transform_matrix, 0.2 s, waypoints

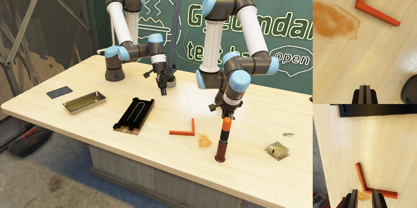R 398 129 187, 37 35 -86, -90 -9 -42, 20. L 413 460 139, -39 -16 -90, -72 -56 41, 0. Camera 1407 564 811, -76 -36 -54, -43 90 0
right matrix: 0.222 -0.901 0.372 0.398 -0.934 -0.087 0.347 0.129 -0.281 -0.424 -0.861 0.187; gripper: 0.020
left matrix: 0.573 -0.718 -0.395 0.413 -0.812 -0.560 -0.162 0.460 -0.105 0.414 -0.904 0.139; gripper: 0.000

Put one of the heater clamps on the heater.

right matrix: 0.703 -0.511 0.495 0.394 -0.711 -0.526 0.466 0.191 0.022 -0.680 -0.733 0.223
left matrix: 0.705 -0.475 -0.526 0.436 -0.695 -0.612 -0.378 0.316 -0.143 0.632 -0.762 0.175
